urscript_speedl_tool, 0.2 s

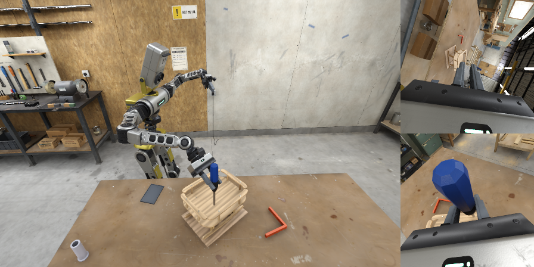R 41 574 564, 56 61 -56, -71 0 -71, 32. L 79 455 1423, 37 42 -83, 17 -91 -39, 13. Base. Camera 944, -2 51 86, 100 4 0

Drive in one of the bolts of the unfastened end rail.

speedl(in_tool([-0.061, 0.115, -0.095, 0.00, 0.00, 0.00]), a=5) # right
rq_move(204) # right
speedl(in_tool([0.000, 0.000, 0.000, 0.00, 0.00, 0.00]), a=5) # left
rq_move(225) # left
set_base([0.000, 0.000, 0.00])
